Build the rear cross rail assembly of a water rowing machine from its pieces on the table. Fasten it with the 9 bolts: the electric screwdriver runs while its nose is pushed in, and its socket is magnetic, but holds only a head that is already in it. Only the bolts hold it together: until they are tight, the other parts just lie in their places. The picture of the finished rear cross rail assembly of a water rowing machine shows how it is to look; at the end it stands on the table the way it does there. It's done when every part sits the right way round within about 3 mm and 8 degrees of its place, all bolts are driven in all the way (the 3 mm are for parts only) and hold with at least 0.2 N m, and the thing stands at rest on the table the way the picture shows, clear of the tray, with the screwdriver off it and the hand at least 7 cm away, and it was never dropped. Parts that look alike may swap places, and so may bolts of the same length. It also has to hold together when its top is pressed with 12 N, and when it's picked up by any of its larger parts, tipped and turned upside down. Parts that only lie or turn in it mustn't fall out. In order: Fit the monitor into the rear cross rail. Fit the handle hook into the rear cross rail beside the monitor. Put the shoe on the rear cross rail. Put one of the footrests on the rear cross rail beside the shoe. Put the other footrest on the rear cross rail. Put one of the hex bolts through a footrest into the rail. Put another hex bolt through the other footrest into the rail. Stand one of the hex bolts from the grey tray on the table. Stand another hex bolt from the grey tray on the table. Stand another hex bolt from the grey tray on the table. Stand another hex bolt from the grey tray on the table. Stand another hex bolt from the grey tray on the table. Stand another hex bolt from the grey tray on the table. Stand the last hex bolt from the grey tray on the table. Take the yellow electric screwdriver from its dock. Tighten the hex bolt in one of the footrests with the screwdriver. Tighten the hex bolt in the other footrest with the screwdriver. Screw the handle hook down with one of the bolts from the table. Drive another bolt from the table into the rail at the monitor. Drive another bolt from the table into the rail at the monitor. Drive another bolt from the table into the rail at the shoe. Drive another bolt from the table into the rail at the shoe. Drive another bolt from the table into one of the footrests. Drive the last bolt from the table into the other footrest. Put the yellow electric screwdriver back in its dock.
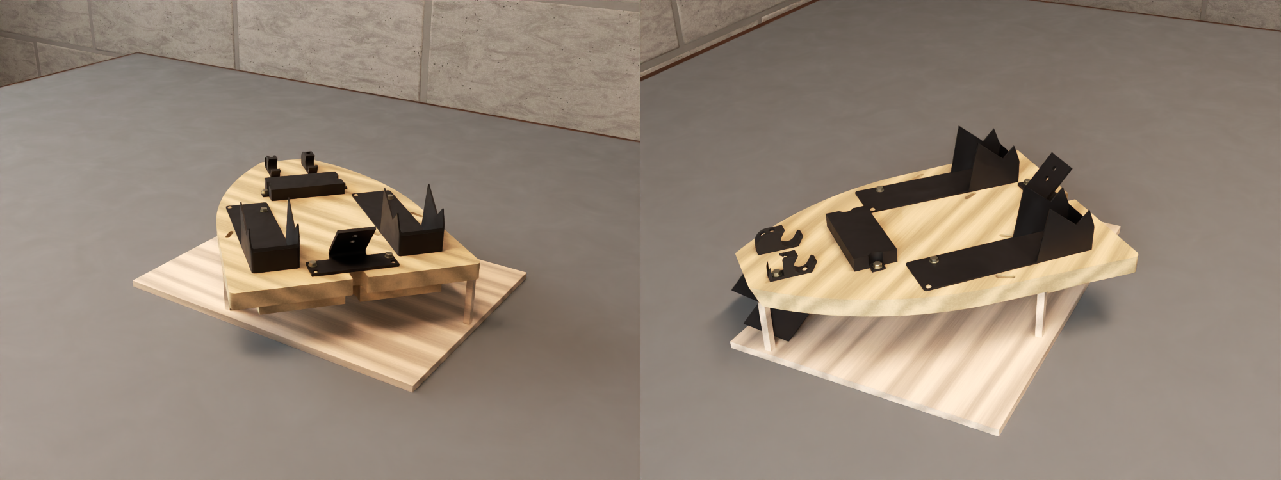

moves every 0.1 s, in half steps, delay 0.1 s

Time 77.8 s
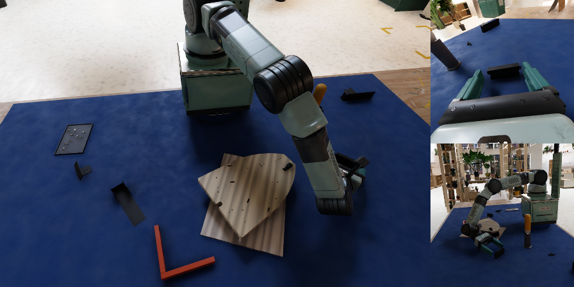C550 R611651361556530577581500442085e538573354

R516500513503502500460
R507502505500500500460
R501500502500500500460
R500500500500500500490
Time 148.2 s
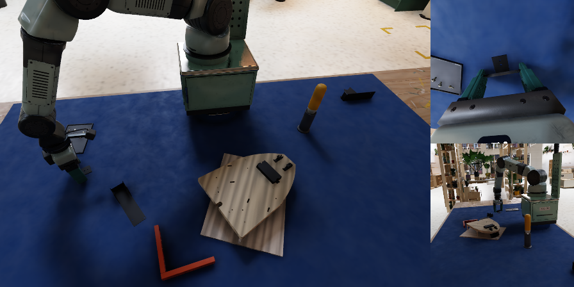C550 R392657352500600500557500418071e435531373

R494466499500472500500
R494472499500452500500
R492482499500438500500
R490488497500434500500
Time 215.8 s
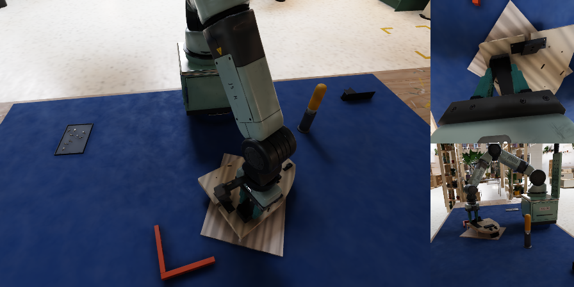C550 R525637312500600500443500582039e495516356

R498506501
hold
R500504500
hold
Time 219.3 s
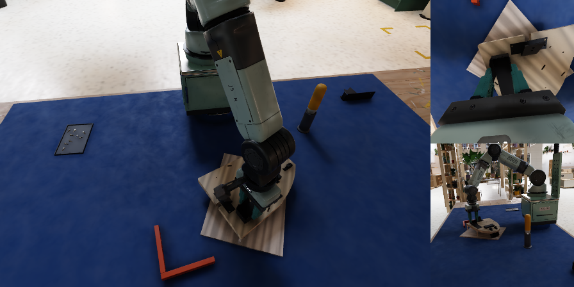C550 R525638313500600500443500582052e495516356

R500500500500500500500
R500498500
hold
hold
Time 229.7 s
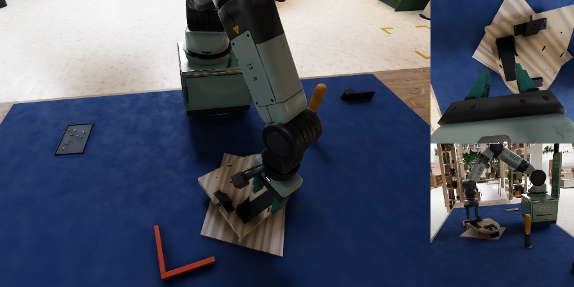C550 R542627314501600501446500584046e502512359

R606498521502508496500
R604500525502508496500
R606502531502506496496
R604502535502506496500
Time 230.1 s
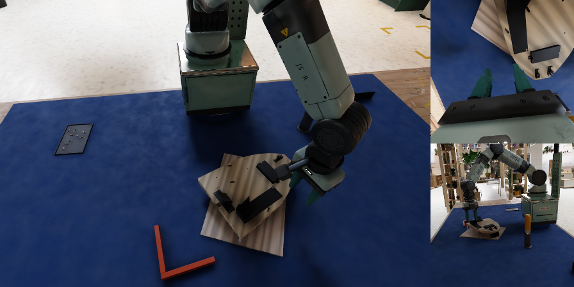C550 R562627318504600503451500587042e516515359

R602504539502508496497
R599504544502508496500
R598500550502508496500
R593500554502506496500
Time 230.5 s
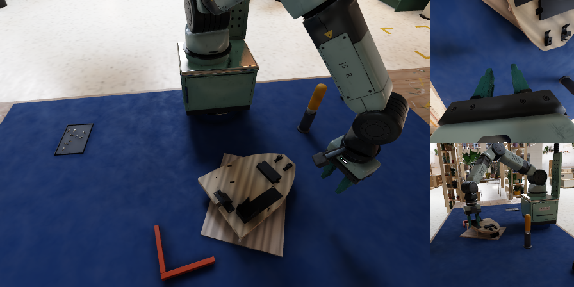C550 R583627327507600504456499590039e529518362

R593502559502506496496
R588504560502506496500
R588502563502506496500
R585502566502508496500
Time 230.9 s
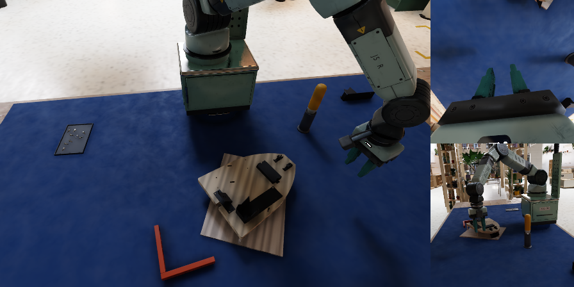C550 R605628342510599505460499592035e541520368

R583502570502508496496
R579504575502506496500
R575502576502506496500
R573502580502506496500
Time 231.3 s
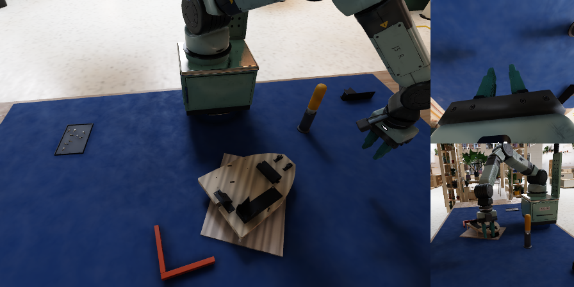C550 R620628355512599506465499594031e552522375

R572502581502506496496
R567502585502506496500
R562502589502506496500
R559502591501506494500
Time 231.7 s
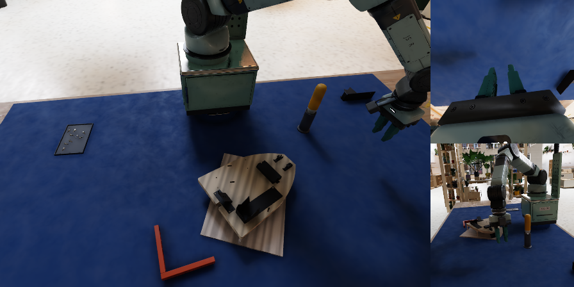C550 R635629373515599506469499595027e562524385

R557502592502506496496
R554502595502506496500
R550504596502508496500
R548504600502508496500
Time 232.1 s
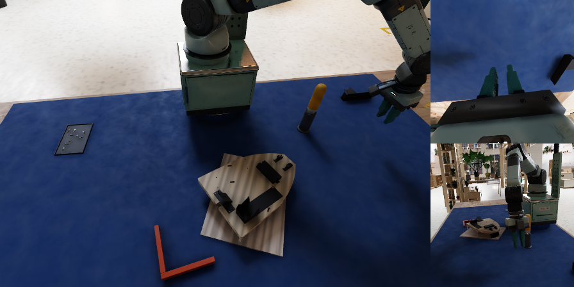C550 R648629396519598507474498597023e570525396

R545502602502506496496
R540504603499506496500
R535508602499506496500
R530510606502506496500
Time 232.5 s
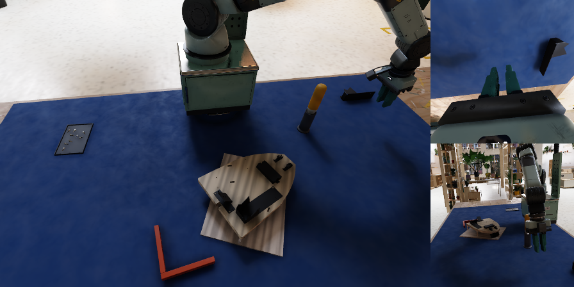C550 R656630415522597506478499598019e576527411

R527510599502506496497
R523516607502504496507
R519526602500506497500
R513540594500506497500
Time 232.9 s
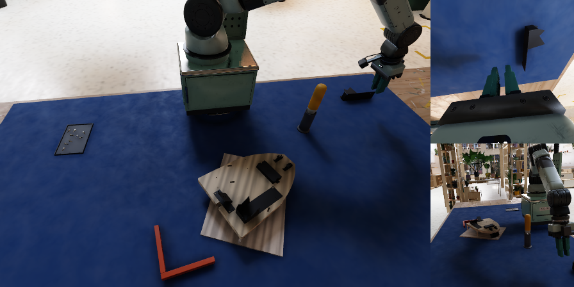C550 R661633437524597507482498598016e581531425

R509550579500504497500
R504556550
R502552522500500497503
R501532502
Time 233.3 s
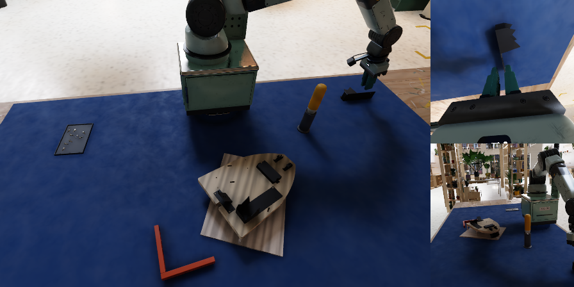C550 R663644451526596506485498599019e584539433

R501512502500500500495
R500500500
hold
hold
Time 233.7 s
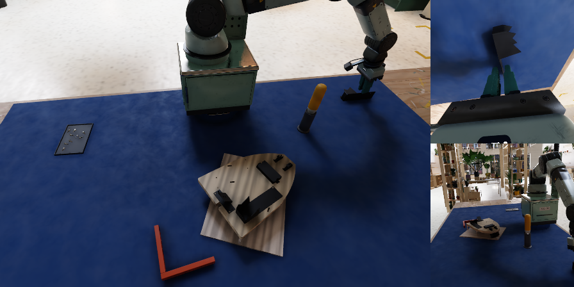C550 R663646451526596506485498599014e584540434

hold
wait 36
R500506500
R497520500
R496532498500502503500
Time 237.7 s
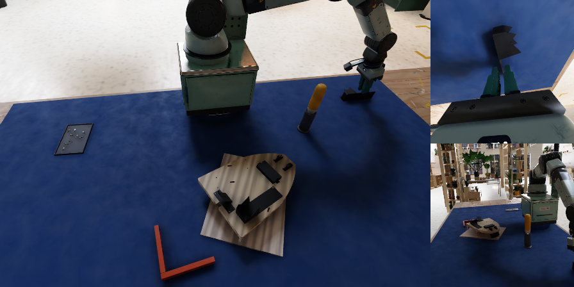C550 R663648451526596506485498599014e584541434

R496536498
R499530498500500500486
R500516500
hold
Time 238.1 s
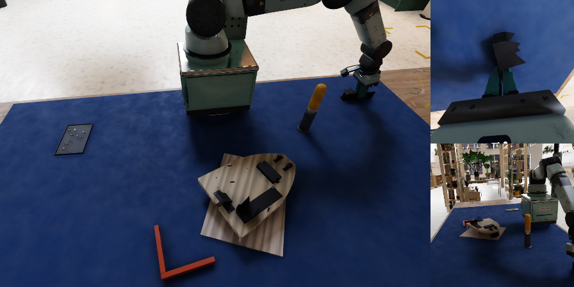C550 R662654451525597506485498599001e585546434

hold
hold
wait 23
R499492496
R497476487
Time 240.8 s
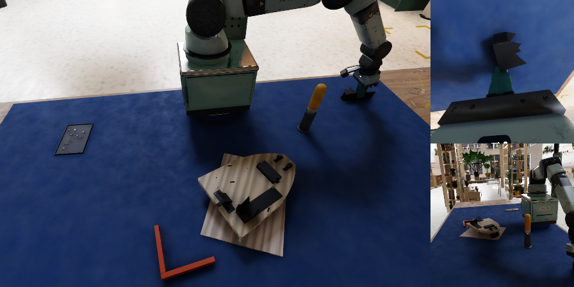C550 R662654451525597506485498599000e585545434

R494466467
R488470436
R481480408
R478486395
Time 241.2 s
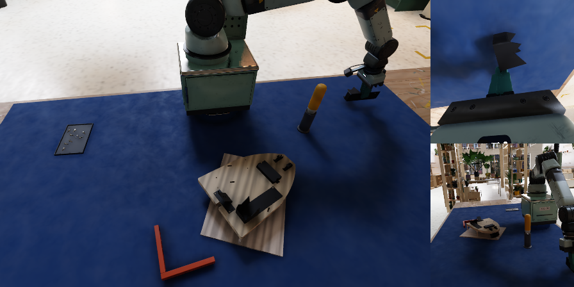C550 R659647436526596506485498599000e583538425

R475492397
R470494397
R465496400
R460498401
